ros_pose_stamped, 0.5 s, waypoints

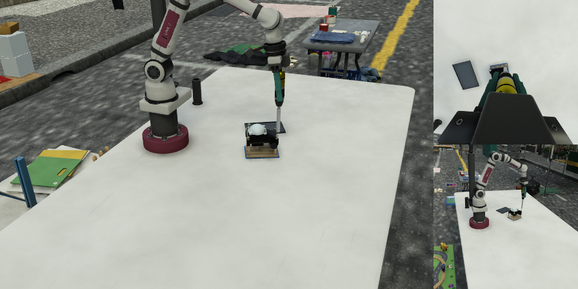R 421 53 989, 14 3 -99, 17 -99 0, 31. Camera 815 -1242 1535, -39 79 -47, 91 42 -4
pose: {position: {x: 0.4208, y: 0.0531, z: 0.9887}, orientation: {x: -0.994, y: -0.083, z: -0.070, w: 0.008}}
gripper: {position: 0.0306}

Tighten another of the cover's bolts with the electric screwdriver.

pose: {position: {x: 0.4191, y: 0.0524, z: 0.9764}, orientation: {x: -0.994, y: -0.083, z: -0.070, w: 0.008}}
gripper: {position: 0.0004}
